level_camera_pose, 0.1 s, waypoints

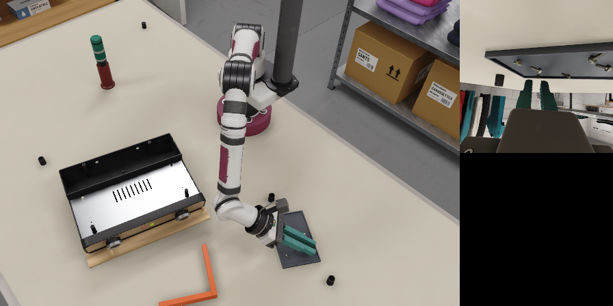R 206 944 509, 83 55 -12, 14 0 99, 12. Camera 970, 1 76 65, 100 -1 0
R551736377583555488514500599012

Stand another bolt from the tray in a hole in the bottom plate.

R552738377583555490512500599012
